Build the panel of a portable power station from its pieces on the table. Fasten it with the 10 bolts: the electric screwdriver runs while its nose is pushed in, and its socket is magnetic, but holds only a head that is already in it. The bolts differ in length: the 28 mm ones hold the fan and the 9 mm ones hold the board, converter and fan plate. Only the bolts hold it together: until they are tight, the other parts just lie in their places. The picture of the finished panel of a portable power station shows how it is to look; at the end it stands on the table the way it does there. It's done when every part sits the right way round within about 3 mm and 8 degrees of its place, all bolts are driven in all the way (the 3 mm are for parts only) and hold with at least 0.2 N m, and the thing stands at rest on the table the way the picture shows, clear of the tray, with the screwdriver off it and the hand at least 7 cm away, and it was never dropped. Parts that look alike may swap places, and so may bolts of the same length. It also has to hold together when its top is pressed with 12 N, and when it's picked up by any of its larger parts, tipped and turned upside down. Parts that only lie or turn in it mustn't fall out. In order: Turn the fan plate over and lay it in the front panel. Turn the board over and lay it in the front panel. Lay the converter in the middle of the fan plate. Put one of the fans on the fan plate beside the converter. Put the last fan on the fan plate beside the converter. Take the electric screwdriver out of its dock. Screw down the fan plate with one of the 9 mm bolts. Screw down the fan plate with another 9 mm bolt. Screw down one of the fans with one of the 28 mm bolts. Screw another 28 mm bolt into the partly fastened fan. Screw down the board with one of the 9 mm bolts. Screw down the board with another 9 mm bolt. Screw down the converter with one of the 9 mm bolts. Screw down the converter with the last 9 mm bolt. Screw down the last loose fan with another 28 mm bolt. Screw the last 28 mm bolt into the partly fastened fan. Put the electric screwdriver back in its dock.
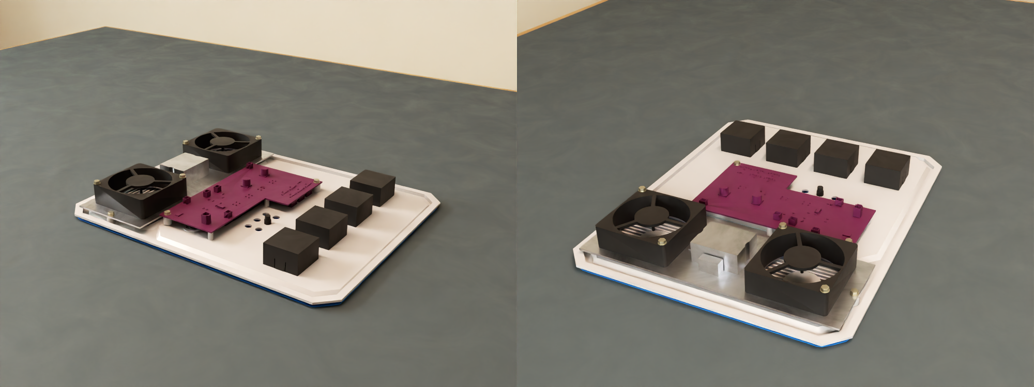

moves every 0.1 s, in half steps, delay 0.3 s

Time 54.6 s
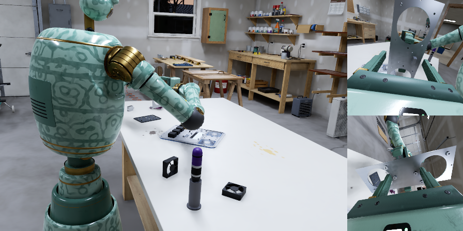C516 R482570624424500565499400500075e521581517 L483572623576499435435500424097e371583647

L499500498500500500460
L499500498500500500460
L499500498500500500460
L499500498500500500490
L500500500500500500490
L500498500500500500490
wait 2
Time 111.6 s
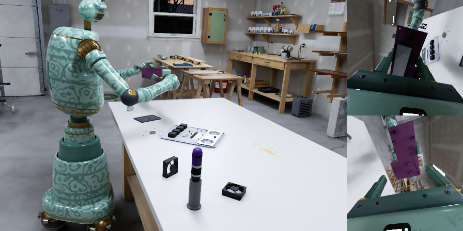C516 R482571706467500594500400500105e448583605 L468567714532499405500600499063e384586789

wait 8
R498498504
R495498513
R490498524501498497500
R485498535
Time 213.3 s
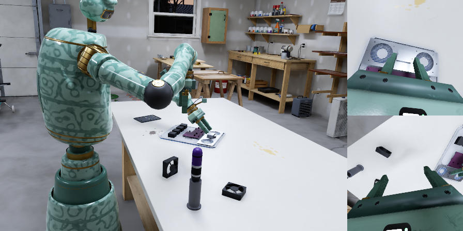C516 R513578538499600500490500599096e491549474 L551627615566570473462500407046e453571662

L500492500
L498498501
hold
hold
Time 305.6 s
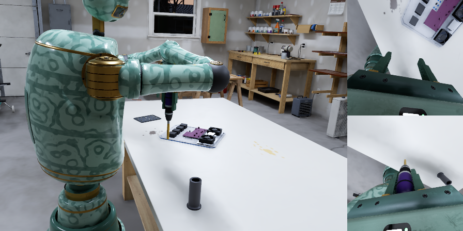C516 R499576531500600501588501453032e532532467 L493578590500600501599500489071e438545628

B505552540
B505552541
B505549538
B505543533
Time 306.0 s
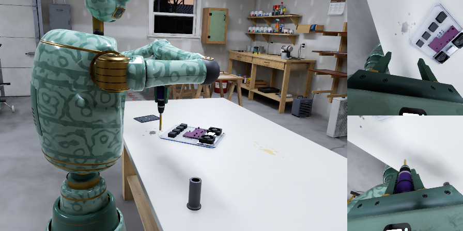C516 R488576559500600501593500463032e529532496 L477578617500600501600500500071e419545647

B504535527
B503525519
B501513510
B502508506
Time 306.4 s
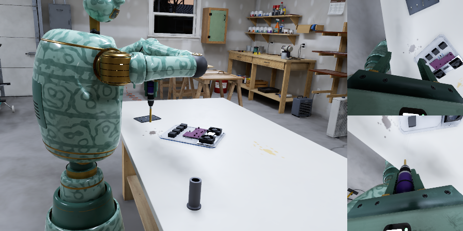C516 R475576585500600500596500473032e523532528 L457578642500600501599500511071e396545666

B506514511
B511526521
B515538531
B518547538
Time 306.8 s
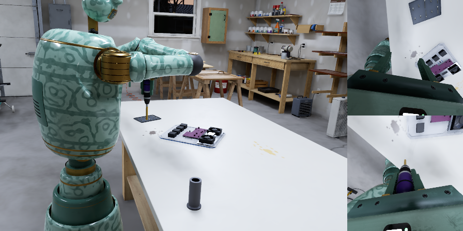C516 R471576592500600501597500476032e519532540 L452578648500600501599500514071e387545673

B520553543
B521555544
B520554543
B518549539
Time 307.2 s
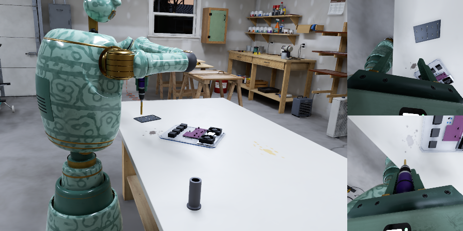C516 R462576614500600501599500484032e515532566 L438578668499600501597500522071e372545687

B516540532
B512529523
B506515513
hold
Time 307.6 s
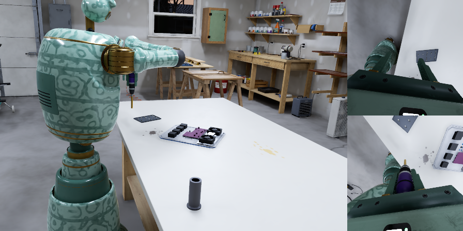C516 R443576647500600500600500498032e504532603 L412578697500600500593500536071e346545704

hold
hold
hold
hold
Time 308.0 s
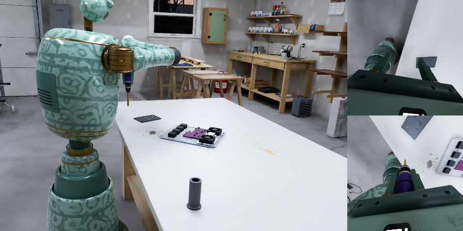C516 R439576654500600501600500501032e499532615 L405578703500600501592500539071e337545710

hold
hold
hold
hold
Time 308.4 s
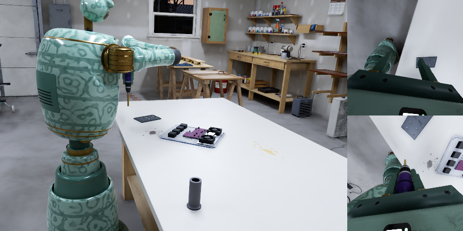C516 R439576654500600501600500501032e499532615 L405578703499600501592500539071e337545710

hold
hold
hold
hold
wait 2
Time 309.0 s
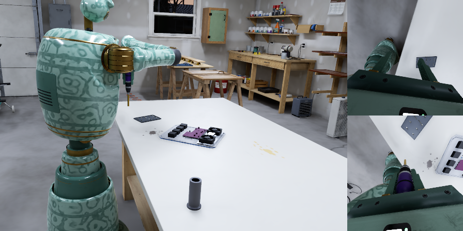C516 R439576654500600501600500501032e499532615 L406578703499600501592500539071e337545710

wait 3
L499500498500500500460
R509498496500502500500 L505504497498500501460
R523500494500506500500 L515508494496498501460
R547502487500514500500 L535518491493496500481
R571504480499520498500 L551528487490494500500
R588508476499526498500 L565538482488492501500
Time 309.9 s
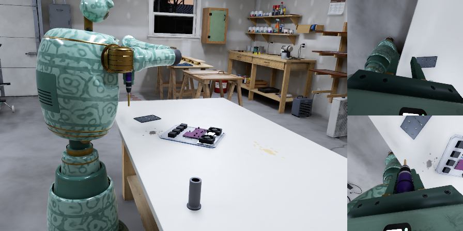C516 R440576653500600501600500500032e499532615 L406579702499600500592501539018e338546710

R594510474499528498500 L572544482487492502500
R595508472499528498500 L576546484488492501500
R596506471499528498500 L575548485493492500500e573544486
R597504472500530500500 L575548485496492501500
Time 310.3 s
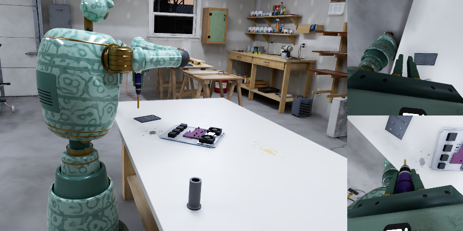C516 R453577650500600501599500487032e509532605 L416584700499600493590504542012e348550711

R596502473500528500500 L576548487498492501500
R594502474499528498500e526510431 L577548489503492501500
R594506474499528498500 L577546489507494500500
R594508474500528500500 L577546489511496498500
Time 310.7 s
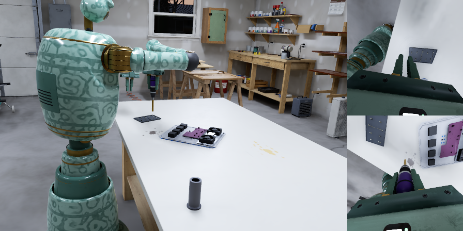C516 R474580644500600500594500466032e519534588 L432595697497599486588509547012e364559708

R594506474502528499500 L579548487512496497500e572538456
R592504476502528499500 L574546488515496497500
R586502477502526499500 L568540490515496497500
R567500481500520500500 L553528493514498495500
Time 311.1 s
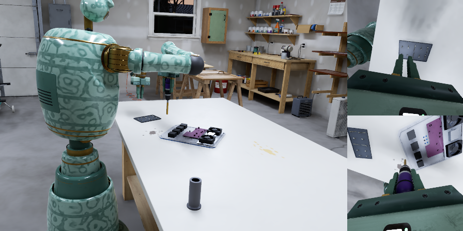C516 R498581638500600500583500445032e524536573 L451607694497599490585508552012e380565702

R544500487499514498500 L534516496509500496500
R523498494 L516506499
R508498497 L506500498503500498500
hold
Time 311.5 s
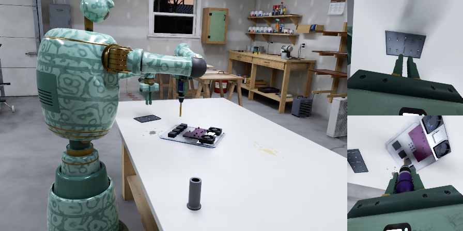C516 R514583633500600500573500431032e525537563 L465615692498600498584502554012e393570693

hold
hold
hold
hold
